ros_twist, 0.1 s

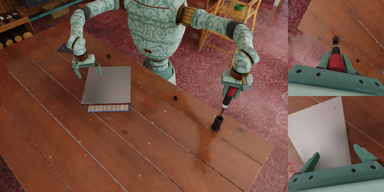R 627 -109 167, -6 12 -99, 53 -84 -13, 110. L 492 614 265, 0 0 -100, 25 -97 0, 38. Base. Camera 1239 613 972, -58 -35 -74, -51 86 -1

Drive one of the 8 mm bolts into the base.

right_twist: {linear: {x: 0.000, y: 0.000, z: 0.000}, angular: {x: 0.00, y: 0.00, z: 0.00}}
right_gripper: {position: 0.110}
left_twist: {linear: {x: -0.010, y: 0.005, z: 0.078}, angular: {x: 0.00, y: 0.00, z: 0.00}}
left_gripper: {position: 0.000}
cmd_vel: {linear: {x: 0.000, y: 0.000}, angular: {z: 0.00}}
